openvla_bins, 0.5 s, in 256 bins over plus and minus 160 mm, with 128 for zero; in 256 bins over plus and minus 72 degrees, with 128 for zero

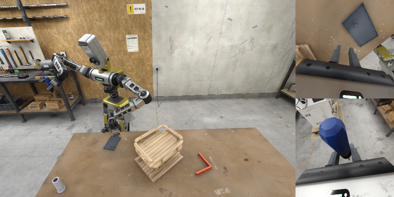R -844 -91 1214, -77 55 31, -2 -51 86, 32. L -241 311 1133, 11 82 56, -37 -49 79, 26. Base. Camera 944, -4 -86 -51

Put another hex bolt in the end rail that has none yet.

128 128 128 128 128 128 51 83 169 153 121 115 127 60 128 128 128
